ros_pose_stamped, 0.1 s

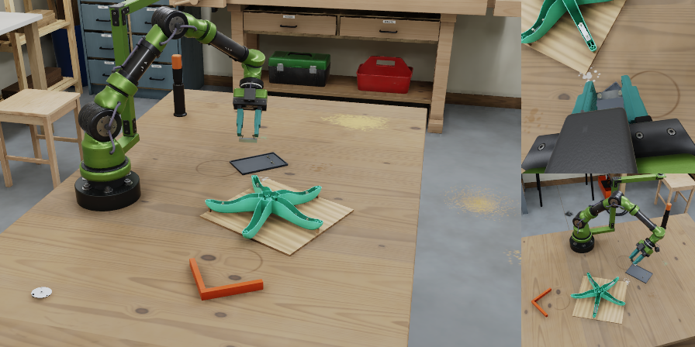R 321 246 122, 10 -66 -75, -98 -19 4, 38. Camera 788 -1380 809, -23 87 -44, 97 25 -1
pose: {position: {x: 0.3211, y: 0.2464, z: 0.1222}, orientation: {x: 0.725, y: -0.590, z: 0.263, w: 0.239}}
gripper: {position: 0.0377}

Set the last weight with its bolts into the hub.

pose: {position: {x: 0.3362, y: 0.2198, z: 0.1222}, orientation: {x: 0.679, y: -0.642, z: 0.245, w: 0.258}}
gripper: {position: 0.0344}
